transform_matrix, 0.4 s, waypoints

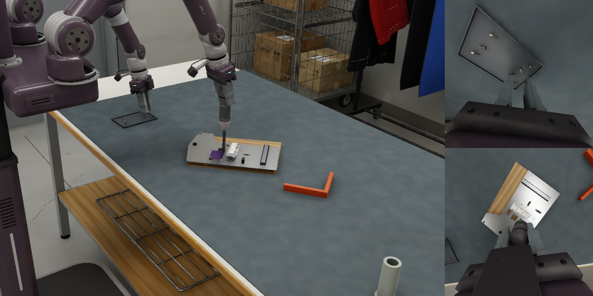R 544 -208 213, 26 -2 -97, -3 -100 1, 36. L 492 232 37, 9 -15 -99, 84 54 -1, 24. Base. Camera -430 -1482 845, 54 71 -45, 80 -59 2
right matrix: 0.965 -0.032 0.261 0.544 -0.029 -0.999 -0.015 -0.208 0.261 0.007 -0.965 0.213; gripper: 0.036
left matrix: -0.534 0.841 0.087 0.492 0.828 0.541 -0.147 0.232 -0.171 -0.007 -0.985 0.037; gripper: 0.024
base: 0.000 0.000 0.000

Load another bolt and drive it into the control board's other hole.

right matrix: 0.965 -0.032 0.262 0.544 -0.028 -0.999 -0.017 -0.208 0.262 0.009 -0.965 0.208; gripper: 0.027
left matrix: -0.534 0.841 0.086 0.492 0.828 0.541 -0.147 0.232 -0.170 -0.007 -0.985 0.037
